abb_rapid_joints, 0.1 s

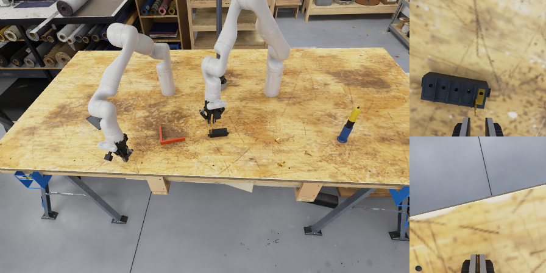R joints -6 54 8 71 -8 55 2, 650 -432 44, 0 0 -100, -23 -97 0, 0. L joints 48 39 12 92 -14 50 -51, 436 -19 107, -2 -6 -100, 37 -93 5, 16. Camera 1360 70 965, -68 -10 -73, -8 99 -5
T_ROB_R: MoveAbsJ [-6.0,54.1,8.0,71.0,-8.0,55.5,1.8], vmax, fine, tool0;
T_ROB_R: g_MoveTo 0.4;
T_ROB_L: MoveAbsJ [48.2,38.6,12.1,91.6,-14.4,49.9,-50.9], vmax, fine, tool0;
T_ROB_L: g_MoveTo 15.7;

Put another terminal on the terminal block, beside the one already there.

T_ROB_R: MoveAbsJ [-5.3,51.5,8.8,72.1,-10.0,57.6,-3.2], vmax, fine, tool0;
T_ROB_R: g_MoveTo 0.0;
T_ROB_L: MoveAbsJ [47.6,36.8,14.3,94.1,-20.7,48.1,-61.3], vmax, fine, tool0;
T_ROB_L: g_MoveTo 20.4;
